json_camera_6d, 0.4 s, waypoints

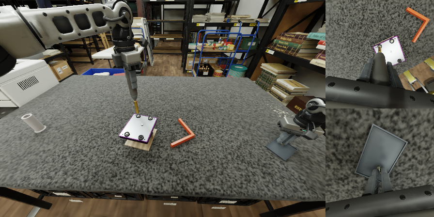R 565 154 522, 0 77 64, -90 -27 33, 9. L -123 -100 442, 0 77 64, 61 50 -61, 32. Base. Camera 469, 0 -77 -64
{"right": {"position": [0.565, 0.154, 0.522], "rotation": [-0.428, 0.576, -0.696, -0.904, -0.274, 0.329], "gripper": 0.009}, "left": {"position": [-0.123, -0.100, 0.442], "rotation": [0.794, -0.387, 0.469, 0.608, 0.504, -0.614], "gripper": 0.032}, "base": [0.000, 0.000, 0.000]}

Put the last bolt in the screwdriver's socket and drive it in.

{"right": {"position": [0.565, 0.156, 0.524], "rotation": [-0.427, 0.577, -0.697, -0.904, -0.274, 0.327], "gripper": 0.009}, "left": {"position": [-0.123, -0.101, 0.441], "rotation": [0.794, -0.387, 0.468, 0.608, 0.505, -0.613], "gripper": 0.000}, "base": [0.000, 0.000, 0.000]}
